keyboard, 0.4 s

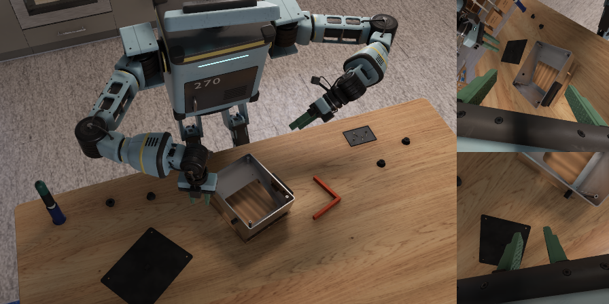R -119 1304 839, 1 100 0, 99 -1 -14, 34. L 195 1211 1058, -78 57 -25, 32 71 63, 110. Base. Camera 2300, -2 79 62, 100 2 0

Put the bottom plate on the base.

R> a71 f42 s44 e11
